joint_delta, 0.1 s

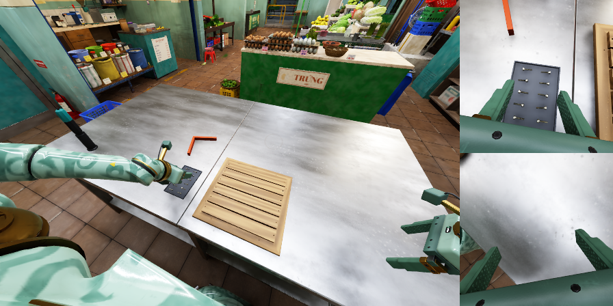R joints 26 50 -9 121 118 -135 24, 421 -318 135, 10 20 -97, 88 -48 -1, 108. L joints 56 82 -83 131 37 -63 88, 432 358 70, 61 5 -79, -5 -99 -10, 63. Torso joints 284. Base. Head 23 46. Camera 162 32 561, 64 27 -71, 39 -92 0

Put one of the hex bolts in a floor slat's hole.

R533489472496519505494502 L530437501499616322417460 B500500500 E501500
